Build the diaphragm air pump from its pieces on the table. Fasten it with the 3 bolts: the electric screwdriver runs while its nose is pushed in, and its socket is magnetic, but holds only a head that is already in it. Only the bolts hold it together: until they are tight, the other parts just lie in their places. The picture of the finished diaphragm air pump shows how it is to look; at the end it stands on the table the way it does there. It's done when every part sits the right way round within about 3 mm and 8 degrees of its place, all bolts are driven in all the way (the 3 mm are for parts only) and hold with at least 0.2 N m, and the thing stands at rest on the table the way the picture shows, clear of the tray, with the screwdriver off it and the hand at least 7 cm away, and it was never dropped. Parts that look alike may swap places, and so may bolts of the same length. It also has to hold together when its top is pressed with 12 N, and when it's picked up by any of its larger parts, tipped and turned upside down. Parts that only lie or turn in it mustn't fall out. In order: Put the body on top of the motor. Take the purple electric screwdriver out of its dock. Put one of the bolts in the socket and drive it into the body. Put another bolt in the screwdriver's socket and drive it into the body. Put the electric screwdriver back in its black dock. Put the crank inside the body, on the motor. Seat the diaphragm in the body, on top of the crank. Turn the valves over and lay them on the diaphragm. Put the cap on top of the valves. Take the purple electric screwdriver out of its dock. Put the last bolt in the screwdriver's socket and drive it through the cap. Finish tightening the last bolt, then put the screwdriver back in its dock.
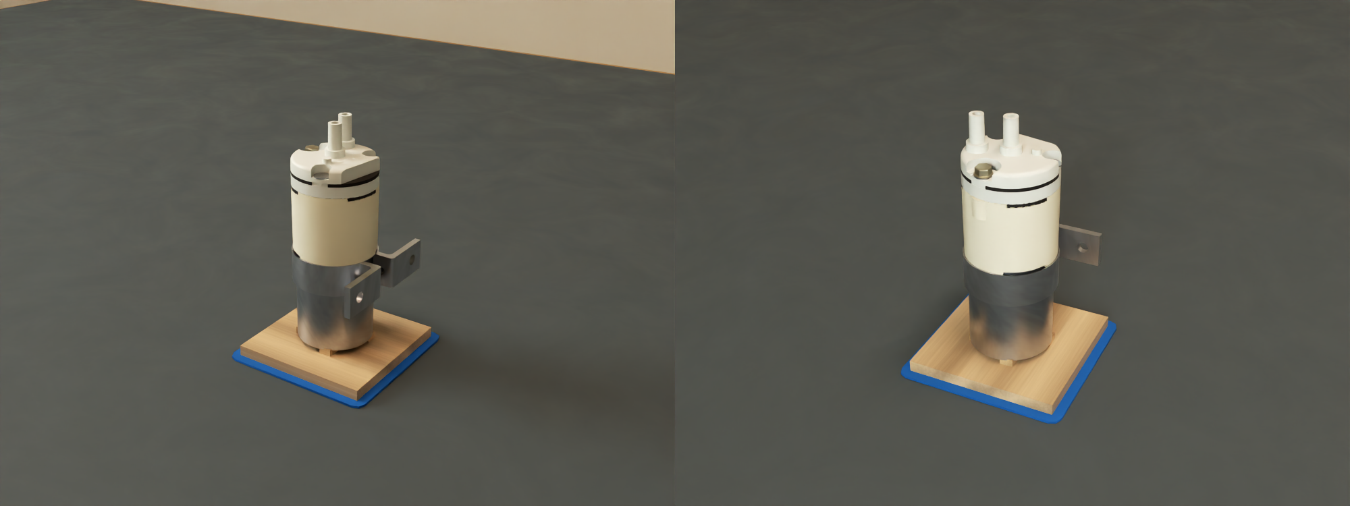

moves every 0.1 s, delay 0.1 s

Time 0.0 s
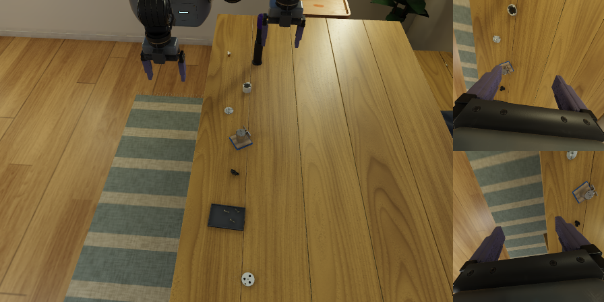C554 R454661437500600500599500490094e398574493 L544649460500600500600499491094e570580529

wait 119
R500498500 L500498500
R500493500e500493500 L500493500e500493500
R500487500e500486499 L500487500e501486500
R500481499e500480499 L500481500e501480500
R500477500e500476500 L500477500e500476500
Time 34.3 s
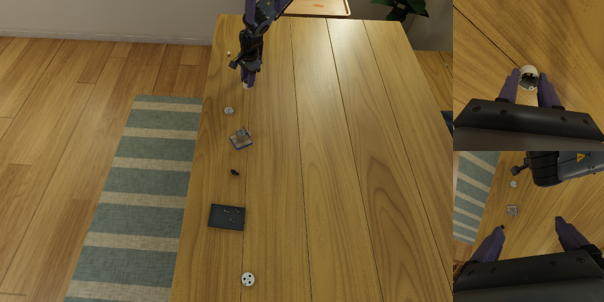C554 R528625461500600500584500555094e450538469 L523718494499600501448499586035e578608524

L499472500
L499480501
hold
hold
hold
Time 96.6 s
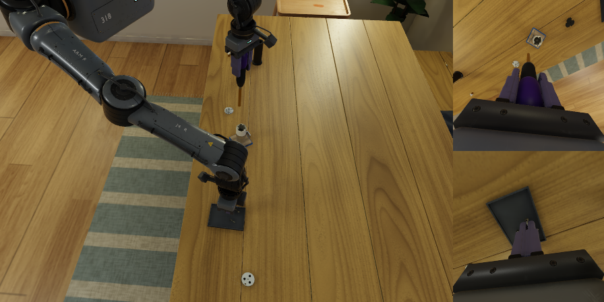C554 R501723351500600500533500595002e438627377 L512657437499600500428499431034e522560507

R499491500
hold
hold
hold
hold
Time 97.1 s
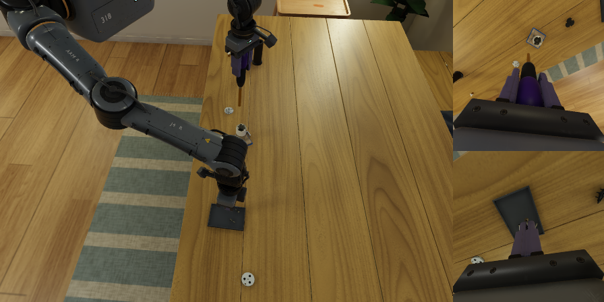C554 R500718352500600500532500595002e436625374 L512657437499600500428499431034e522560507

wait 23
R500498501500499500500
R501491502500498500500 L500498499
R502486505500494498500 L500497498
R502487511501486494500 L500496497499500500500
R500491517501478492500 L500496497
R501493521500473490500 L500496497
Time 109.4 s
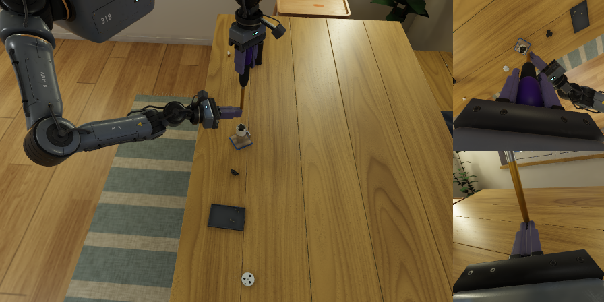C554 R512685421596519520522494403002e399638357 L513644425496600491428491431034e519557504

hold
R501497501
hold
hold
hold
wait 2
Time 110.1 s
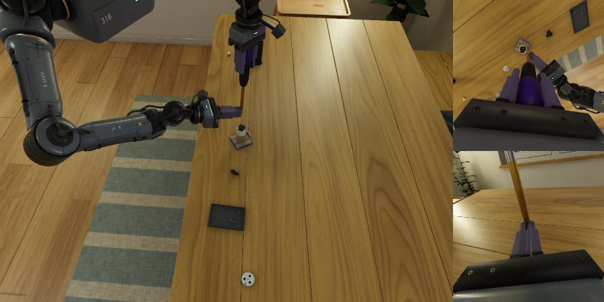C554 R512684422596519520522494403002e399638357 L513644425497600491428491431034e519557504

R500499500
R500500500
hold
hold
hold
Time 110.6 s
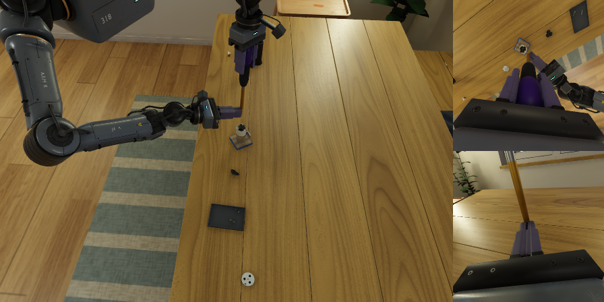C554 R512685421596519520522494403002e399638357 L513644425496600491428491431034e519557504

hold
R501499500500500499514e491510503
R501499500500500499512
hold
hold
R500499500
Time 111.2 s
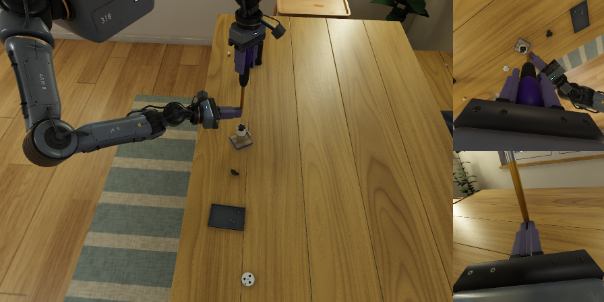C554 R512685422596519520522493403008e397641358 L513644425497600491428491431034e519557504

hold
hold
R495502498
R489502497
R485502496
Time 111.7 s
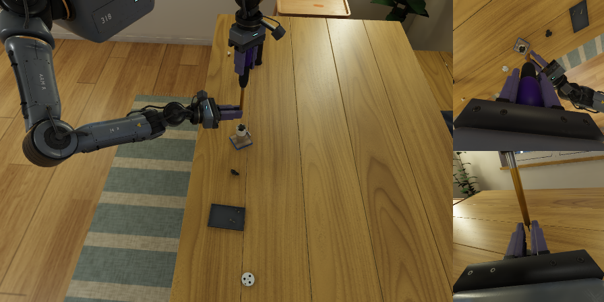C554 R511685421596518520522493403014e396640358 L513645425496599490428490431034e519558504

R486502496
R491502497
R497501499
hold
hold
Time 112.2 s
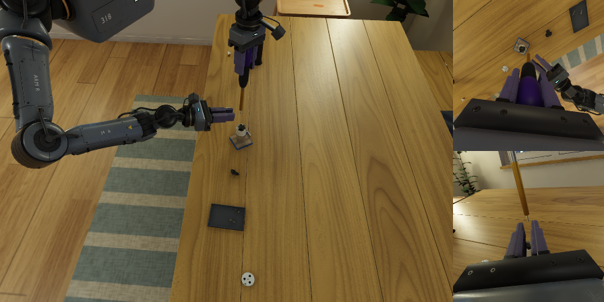C554 R506685420596518520522493403014e392640356 L513645425496599490428490431034e519558504

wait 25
R499501499503500502540 L500501499501500500500
R498503499509499505540 L501506499
R498505498515499508540 L501512497503500499500
R497507498522499511540 L501518495504500498500
R495508496526499514529 L500521495504500498500
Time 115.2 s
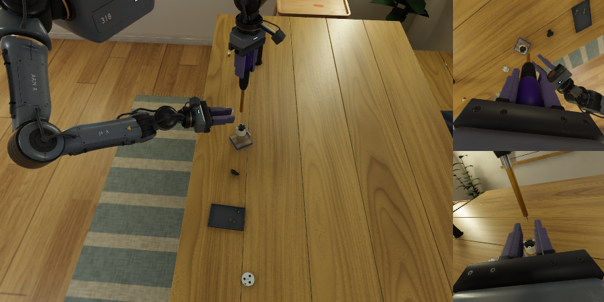C554 R505687420595522524522508403031e390639355 L513648424496600493428492431034e519559502

R495508495527499516500e494488493 L500521496504500498500
R496508495526500517500 L501518497504500499500
R496508494525501517500 L502515498
R496508495525502518500 L502512499
R495509495525502519500 L501511500
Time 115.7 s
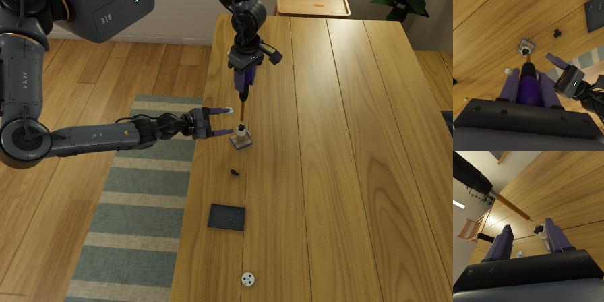C554 R503691417587533538512559420060e387634353 L514659422499600500428499431034e518564493

R495508495524503520500e501492497 L501510500
R494508495523503521500 L501510500
R495507495520503519500 L500508499
R495506497515503515500 L499506499
R497504499510502510500 L500504500
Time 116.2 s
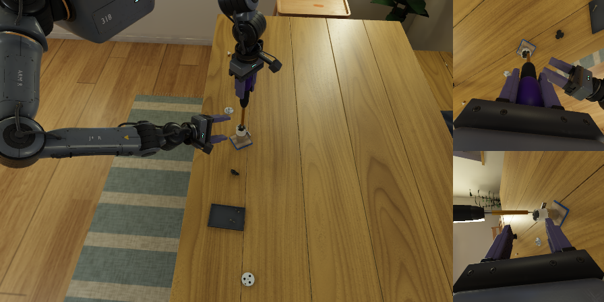C554 R500696414575543551481587454060e386631351 L514665422499600500428499431034e519568492

R499501499504501505500
R500500500
L500499500
hold
hold
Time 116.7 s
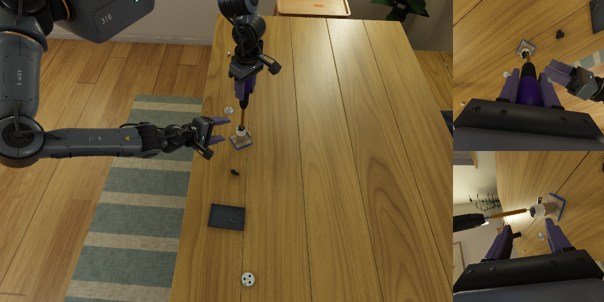C554 R499697413571546553472588462060e386630351 L514666422499600500428499431034e519568491

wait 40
B500502499
B500503498
B500503499
hold
hold
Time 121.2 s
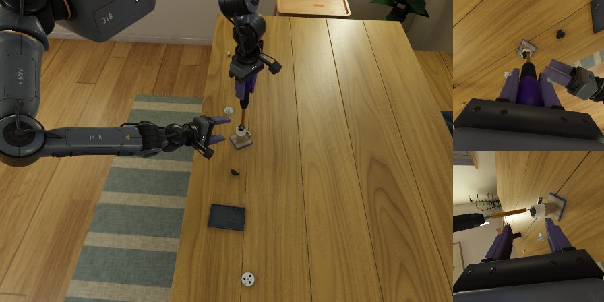C554 R499697414572546553472588462060e387630352 L514666423499600500428499431034e520568492

hold
hold
hold
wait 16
B500498502
hold
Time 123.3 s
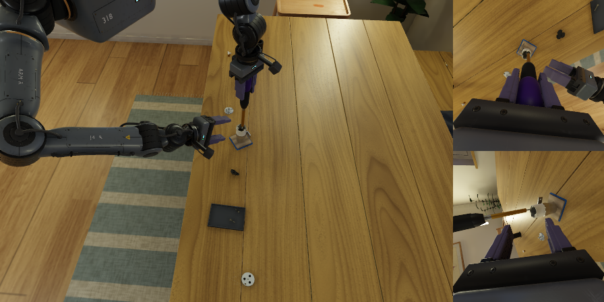C554 R499697414572546553472588462060e387630352 L514666423499600500428499431034e520568492

hold
hold
hold
hold
hold
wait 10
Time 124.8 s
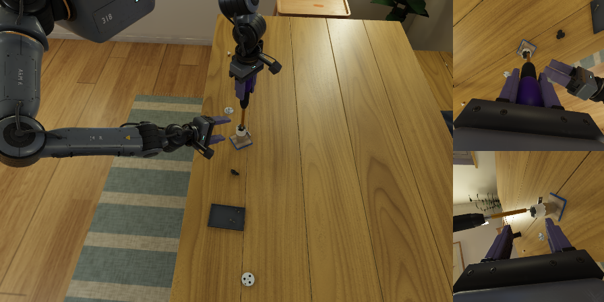C554 R499697414571546553472588462060e387630352 L514666422499600500428499430034e519568492

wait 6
R500501500 L500500500
R500506500 L500505500
R500514500e500514500 L500513500e500514500
R500520500e499522499 L500519500e499522501
R500521500e499523498 L500520501e498522501
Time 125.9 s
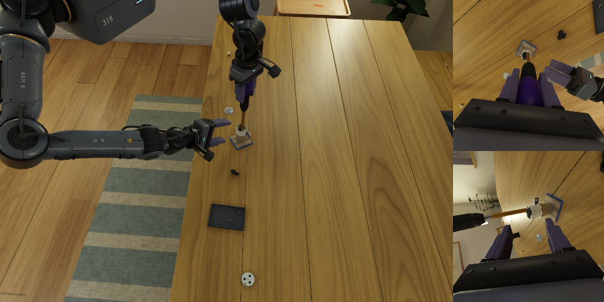C554 R499702414571546553472588462060e387633352 L514671422499600500428499430034e520571492

R501515500 L500514500
R500507500e500509499 L500506499e499509501
hold
L500500500
R501499499
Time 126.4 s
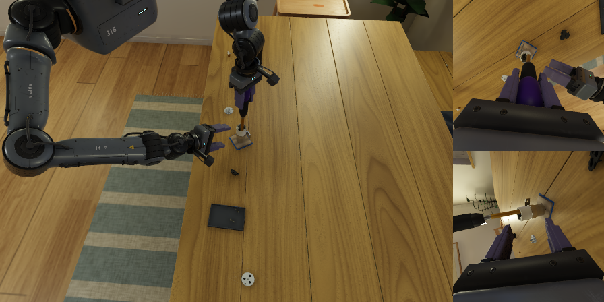C554 R499707414571546553472588462060e387641352 L514676422499600500428499430034e519579492

hold
hold
L500501500
L500504500
L500506500
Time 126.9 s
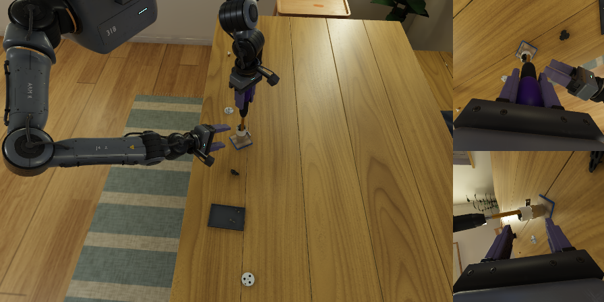C554 R499707414571546553472588462060e387640352 L514677422499600500428499430034e520579492

L500507500
hold
hold
L500505500
hold
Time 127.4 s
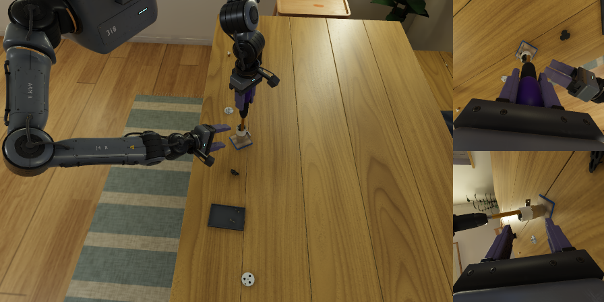C554 R499707414571546553472588462060e387640352 L514678422498600500428499430034e520580491

hold
L499506501
hold
hold
L500505500
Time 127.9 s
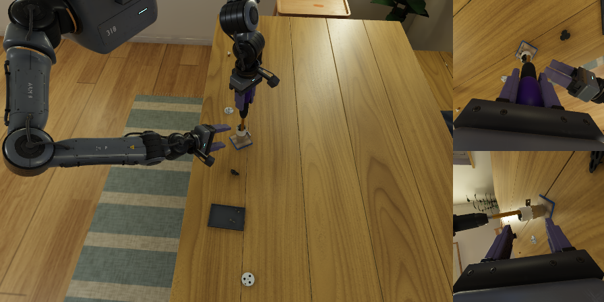C554 R499707414572546553472588462060e387640352 L514678422498600500428499430034e520580491

hold
hold
L499506501
hold
hold
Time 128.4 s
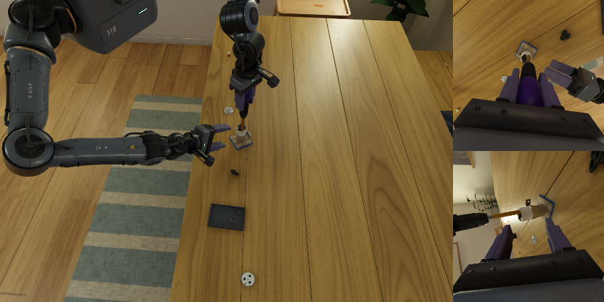C554 R499707414572546553472588462060e387640352 L514678422498600500428499430034e520580491

hold
hold
hold
hold
L500506500
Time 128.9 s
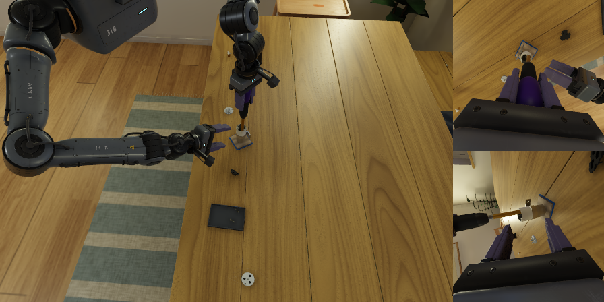C554 R499707414572546553472588462060e387640352 L514678422498600500428499430034e520580491

hold
hold
hold
hold
hold
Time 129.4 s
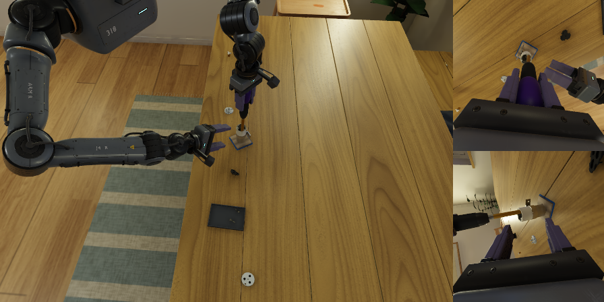C554 R499707414572546553472588462060e387640352 L514678422498600500428499430034e520580491

hold
L499506501
hold
hold
L500506500
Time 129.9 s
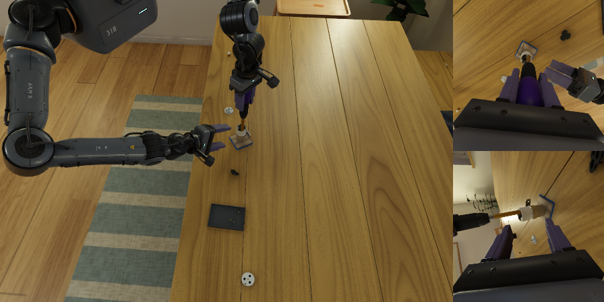C554 R499707414572546553472588462060e387640352 L514679422498600500428499430034e520580491

hold
hold
hold
L499506501
hold
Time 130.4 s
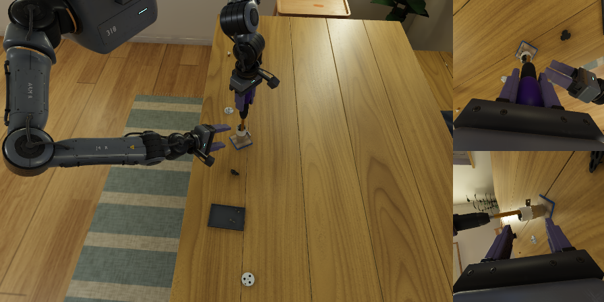C554 R499707414572546553472588462060e387640352 L514679422498600500428499430034e520580491

hold
hold
L500506500
hold
hold
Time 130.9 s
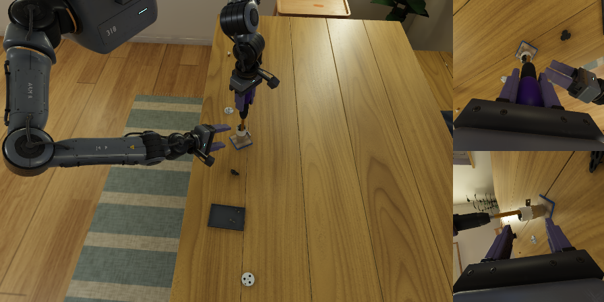C554 R499707414572546553472588462060e387640352 L514679422498600500428499430034e520580491

hold
hold
L499506501
hold
hold
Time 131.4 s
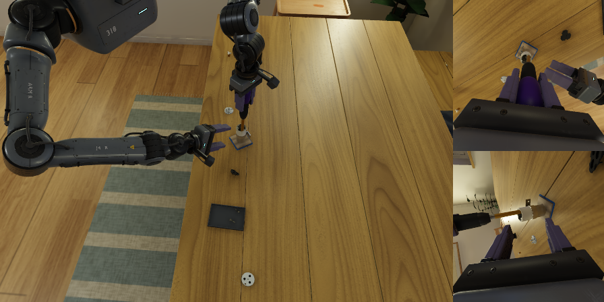C554 R499707414572546553472588462060e387640352 L514679422498600500428499430034e520580491

hold
L500506500
hold
hold
hold
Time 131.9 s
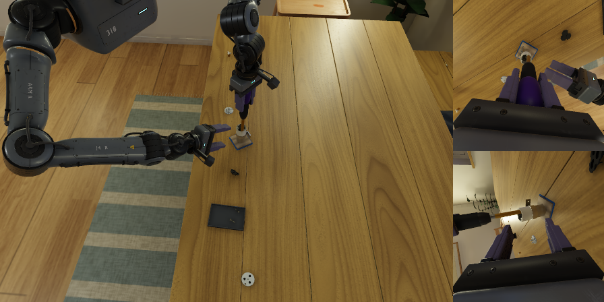C554 R499707414572546553472588462060e387640352 L514679422498600500428499430034e520581491

hold
L500506501
hold
hold
hold
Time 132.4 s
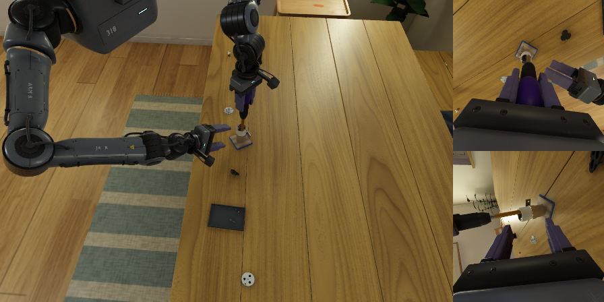C554 R499707414572546553472588462060e387640352 L514679422498600500428499430034e520581491

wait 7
R499497501 L499503500
R499489501e500489500 L499495500e501492500
R500481500e501480500 L500486500e502483500
R501478499e501476501 L500480500e502478500
R501480499e500479501 L500478500e501478500
R500484500e500483501 L500482500
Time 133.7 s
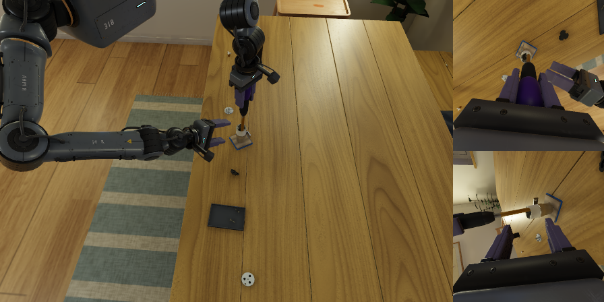C554 R499698414571546553472588462060e387631352 L514672422499600500428499430034e520572491

R500492500 L501491500
hold
hold
hold
hold
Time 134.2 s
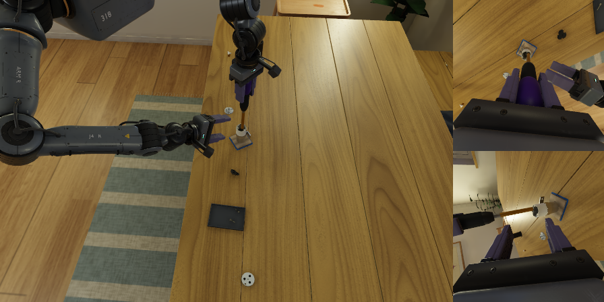C554 R499695414571546553472588462060e387629352 L514669422499600500428499430034e520570491

hold
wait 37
L499494500
L499480500
L499469500
L500465500
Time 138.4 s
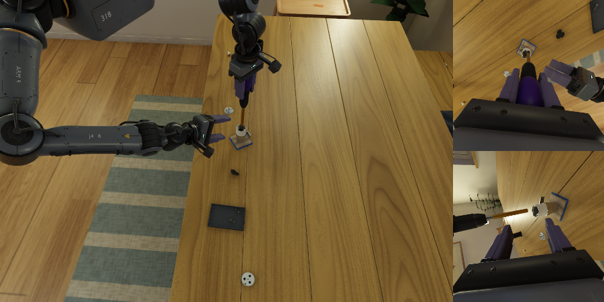C554 R499695414571546553472588462060e387629352 L514664422499600499428499430034e520568492

L501471500
L501484499
hold
L500499500
hold
B502501497
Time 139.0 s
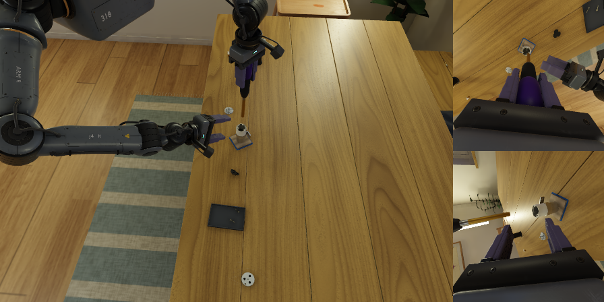C554 R499695414571546553472588462060e387629352 L514654422499600500428499431034e518562494

B510506484
B521514466
B531520452
B535522447
B532520450
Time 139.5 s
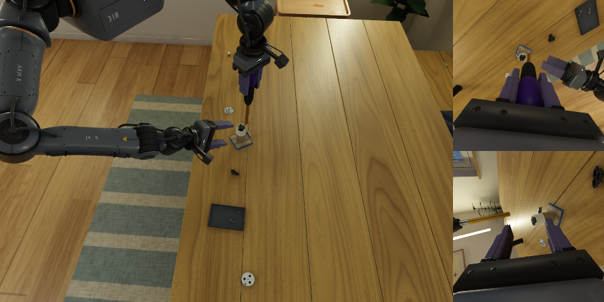C554 R502695405576546546469588465060e384629353 L517654412499600500422499437034e528562483

B524515462
B512507480
hold
hold
hold
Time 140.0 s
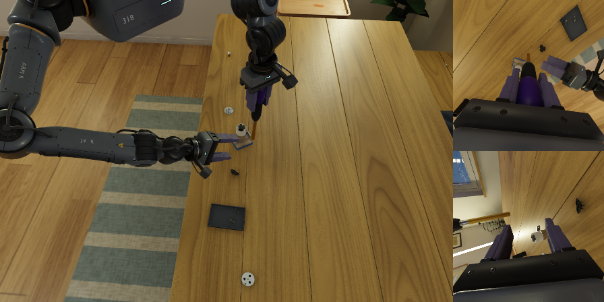C554 R504695393581546537465588468060e381629356 L521654398499600500415499447034e539562467

hold
hold
hold
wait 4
R500500499501501501460
R501501496504503505460
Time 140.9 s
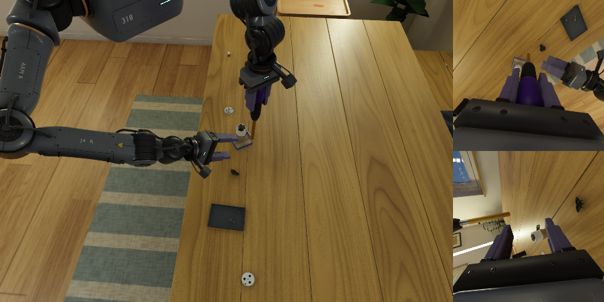C554 R504695393581546537464588469060e381629356 L520654399499600500415499447034e539562468

R501503492508506509460
R501503487512511514461
R501503483515514519500
R502503482516515520500
R503504482516517519500
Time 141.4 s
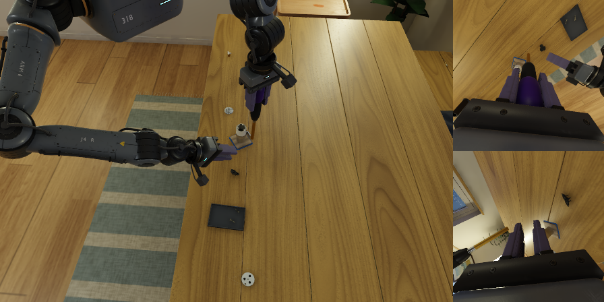C554 R505697387574558534440580496016e383627355 L520654399499600500415499447034e539562468

R502505483515518519500
R502503483514518519500
R502503482514519519500e517492498
R501505482513520519500
R501505483512521518500
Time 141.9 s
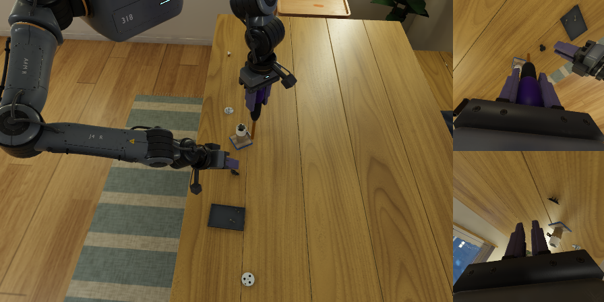C554 R505699377562573528423549540016e390624354 L520654399499600500415499447034e539562468

R500505485511522517500
R501504484510523517500
R502504483510523517500
R501504482509524516500
R501503482507525516500
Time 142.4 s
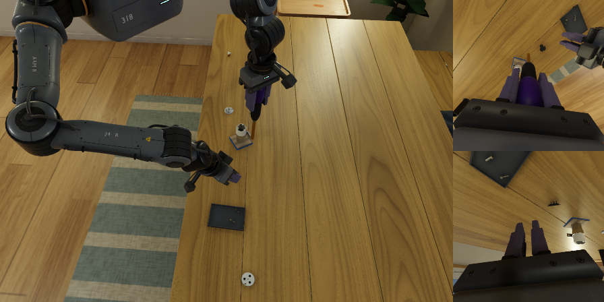C554 R505702368546586522439513578016e400623354 L521654399499600500415499447034e539562468

R501503482506525516500e525494503
R501503482506525515500
R499503483505526514500
R500503483504527514500
R499504483502527514500
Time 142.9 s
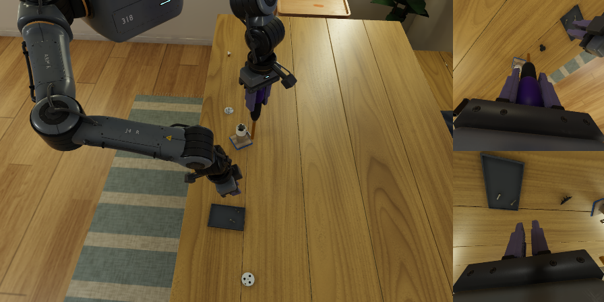C554 R505704358529595514483491598016e413621356 L520654399499600500415499447034e539562468

R499504482501527513500
R500503482501527512500
R502502482500527512500
R502502483498527512500
R501503484497527511500
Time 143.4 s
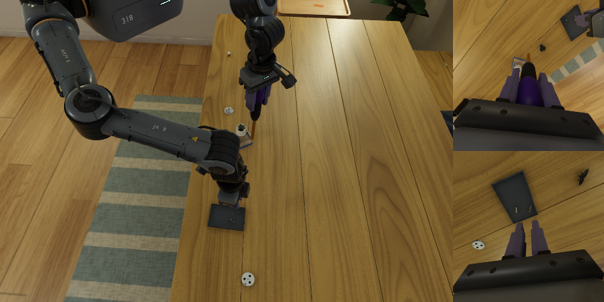C554 R505705349510599505537491592016e428620362 L520654399499600500415499447034e539562468

R500502486497522508500
R500500490498514505500
R500500495499507503500
R500500499499502501500
hold
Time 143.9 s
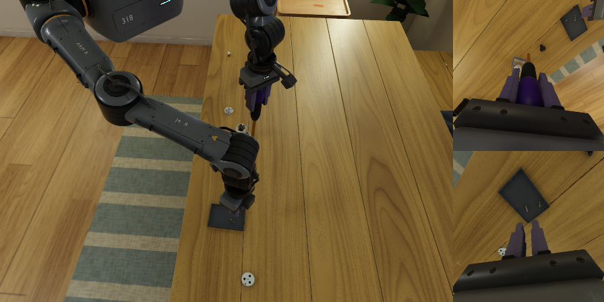C554 R505706344500600501563500577016e442618371 L521654399499600500415499447034e539562468

hold
hold
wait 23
B502502500
B506507500
B509510500
